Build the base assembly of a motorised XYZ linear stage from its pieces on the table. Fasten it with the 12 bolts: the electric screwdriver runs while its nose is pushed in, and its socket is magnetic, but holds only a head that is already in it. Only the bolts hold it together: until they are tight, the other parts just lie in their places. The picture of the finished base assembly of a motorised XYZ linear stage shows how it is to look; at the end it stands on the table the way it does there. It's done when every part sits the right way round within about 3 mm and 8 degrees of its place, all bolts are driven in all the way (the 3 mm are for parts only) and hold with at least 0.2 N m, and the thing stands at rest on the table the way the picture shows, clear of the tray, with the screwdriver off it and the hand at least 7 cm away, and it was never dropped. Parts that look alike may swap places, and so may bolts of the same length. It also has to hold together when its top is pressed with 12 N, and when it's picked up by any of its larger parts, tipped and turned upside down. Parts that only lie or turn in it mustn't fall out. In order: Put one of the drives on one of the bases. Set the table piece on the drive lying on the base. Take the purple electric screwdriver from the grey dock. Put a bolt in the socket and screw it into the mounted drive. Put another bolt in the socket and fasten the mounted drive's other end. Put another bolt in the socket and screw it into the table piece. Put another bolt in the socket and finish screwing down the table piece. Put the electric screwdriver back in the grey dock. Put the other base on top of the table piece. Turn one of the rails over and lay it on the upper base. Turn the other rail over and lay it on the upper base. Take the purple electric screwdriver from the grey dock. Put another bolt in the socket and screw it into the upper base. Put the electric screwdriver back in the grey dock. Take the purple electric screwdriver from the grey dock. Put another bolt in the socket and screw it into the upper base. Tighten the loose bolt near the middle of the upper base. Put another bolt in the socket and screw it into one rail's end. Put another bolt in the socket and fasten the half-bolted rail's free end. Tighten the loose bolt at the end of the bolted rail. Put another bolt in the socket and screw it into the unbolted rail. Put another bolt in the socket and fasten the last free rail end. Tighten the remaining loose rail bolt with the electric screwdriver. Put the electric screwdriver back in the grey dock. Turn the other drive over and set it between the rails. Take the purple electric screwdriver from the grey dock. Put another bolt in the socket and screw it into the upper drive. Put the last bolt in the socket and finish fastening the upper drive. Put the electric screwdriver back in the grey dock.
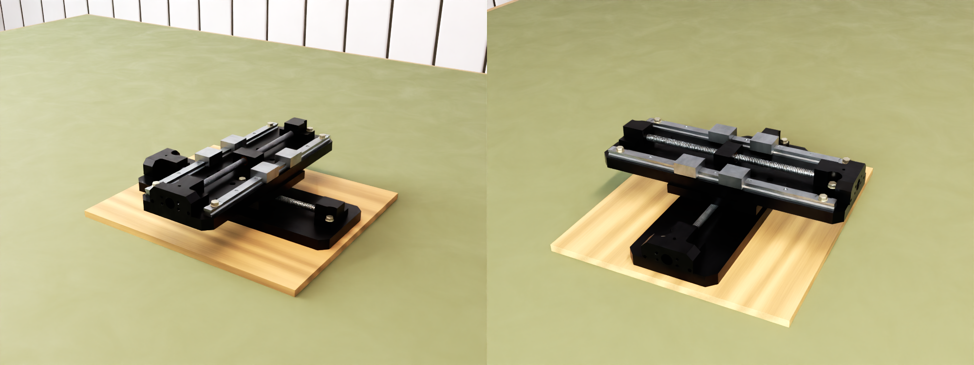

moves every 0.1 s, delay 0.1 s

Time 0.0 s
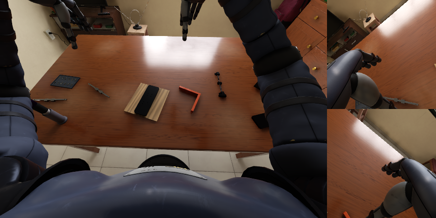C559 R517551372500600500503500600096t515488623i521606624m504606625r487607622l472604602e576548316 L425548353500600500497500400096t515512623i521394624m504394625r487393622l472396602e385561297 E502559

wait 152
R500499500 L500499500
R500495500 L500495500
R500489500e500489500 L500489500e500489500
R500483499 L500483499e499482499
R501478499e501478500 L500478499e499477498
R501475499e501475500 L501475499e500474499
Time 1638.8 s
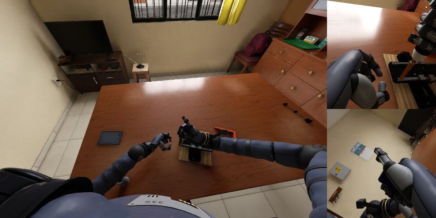C550 R514616309413473458459490590000t567596578i521533576m505529565r489527559l473535569e614585272 L509654314579562494493500400003t517466606i518440608m506457574r490460566l479461560e412627235 E509550

R499502499
hold
hold
hold
hold
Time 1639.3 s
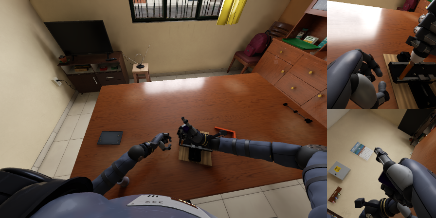C550 R513617309413474458459490590000t567596578i521533576m505529565r489527559l473535569e614586273 L509654314579562494493500400003t517466606i518440608m506457574r490460566l479461560e412627235 E509550

hold
hold
R500501500
R499502500
R499503499
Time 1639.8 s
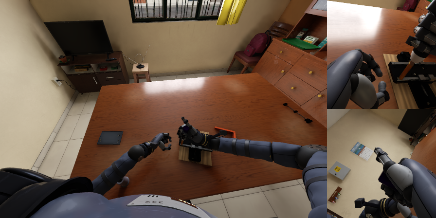C550 R513617310413473457459490590000t567596578i521533576m505529565r489527559l473535569e614586273 L509654314579562494493500400003t517466606i518440608m506457574r490460566l479461560e412627235 E509550

R500505499
R500505500
R499505500
hold
hold
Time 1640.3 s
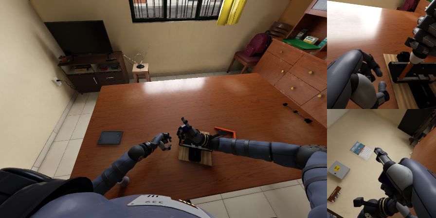C550 R513618310413474457458490590000t567596578i521533576m505529565r489527559l473535569e614586273 L509654314579562494493500400003t517466606i518440608m506457574r490460566l479461560e412627235 E509550

hold
hold
R501504500
hold
R500504500
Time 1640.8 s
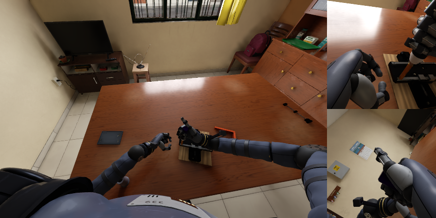C550 R513618309413475457458490590000t567596578i521533576m505529565r489527559l473535569e614586273 L509654314579562494493500400003t517466606i518440608m506457574r490460566l479461560e412627235 E509550

R500504500
hold
R500504500
hold
hold
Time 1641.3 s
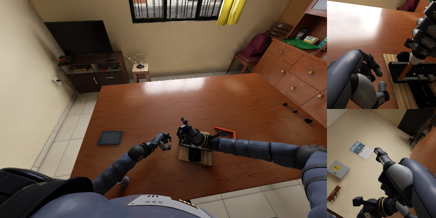C550 R513619309413475457458490590000t567596578i521533576m505529565r489527559l473535569e613586273 L509654314579562494493500400003t517466606i518440608m506457574r490460566l479461560e412627235 E509550

hold
R501504500
hold
hold
hold
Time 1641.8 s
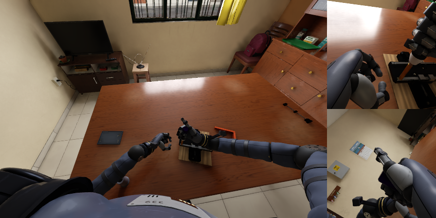C550 R513619309413475457458490590000t567596578i521533575m505529565r489527559l473535568e613586273 L509654314579562494493500400003t517466606i518440608m506457574r490460566l479461560e413627235 E509550

Rm500502494r500502495
hold
hold
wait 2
R501501500
R501499500
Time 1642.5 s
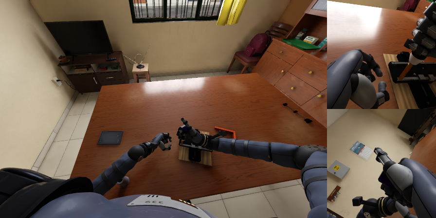C550 R513619309413475457458490590000t567596578i521533576m506529565r489527559l473535569e613586273 L509654314579562494493500400003t517466606i518440608m506457574r490460566l479461560e413627235 E509550

R502499501
R502500501499500501500
R501500500
hold
hold
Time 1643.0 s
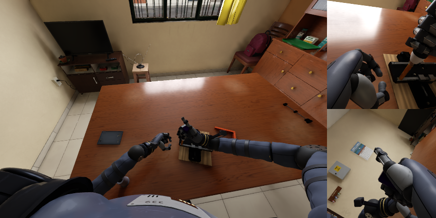C550 R513618309414474457458490590000t567596578i521533576m506529565r489527559l473535569e614586273 L509654314579562494493500400003t517466606i518440608m506457574r490460566l479461560e413627235 E509550

hold
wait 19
R500499502498500500500
R499498503498500499500
R498498501
R498498497501500498500
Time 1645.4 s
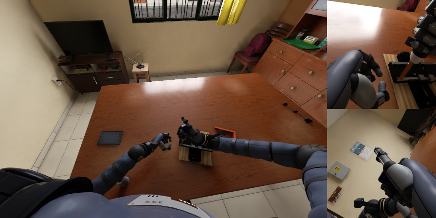C550 R513618310413474457458491590000t567596578i521533576m505529565r489527559l473535569e614586273 L509654314579562494493500400003t517466606i518440608m506457574r490460566l479461560e412627235 E509550

R500498495503500499500
R502497496503500501500 L500500499
R503497498501500502500
R503497501499500502500
R501497503498500500500
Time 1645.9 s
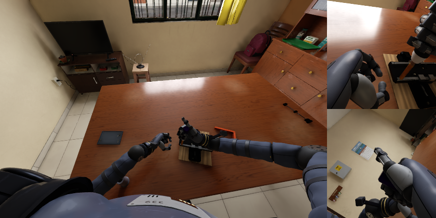C550 R513617309414474456458488590000t567596578i521533576m505529565r489527559l473535569e614586272 L509654314579562494493500400003t517466606i518440608m506457574r490460566l479461560e413627235 E509550

R499498503
hold
R499499500500500499500
hold
hold
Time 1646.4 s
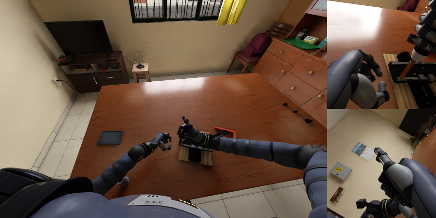C550 R514616310414473457458490590000t567596578i521533576m505529565r489527559l473535569e614585273 L509654314579562494493500400003t517466606i518440608m506457574r490460566l479461560e413627235 E509550

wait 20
R500498500
R499496499
R499493499
R499489499
R500485500
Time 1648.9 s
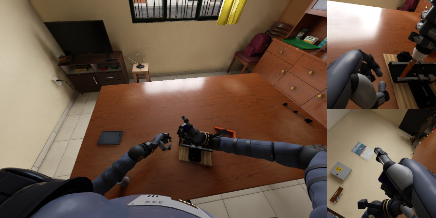C550 R513615309414473457458490590000t567596578i521533576m505529565r489527559l473535569e615585272 L509654314579562494493500400003t517466606i518440608m506457574r490460566l479461560e413627235 E509550

R500482500501500499500
R500482500
R500485499
R500489499
R500494500
